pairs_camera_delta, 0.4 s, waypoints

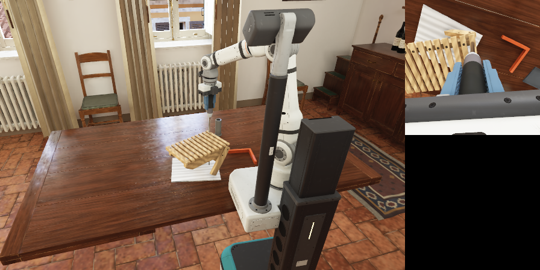R 36 -145 1355, 0 87 50, 81 -29 51, 31. Base. Camera 874, 0 -86 -50

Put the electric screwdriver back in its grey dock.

position x=+1 y=-47 z=-27 rotation rx=+0.2 ry=+0.1 rz=-0.2 grip=-30 | base forward=+0 left=+0 turn_left=+0.0
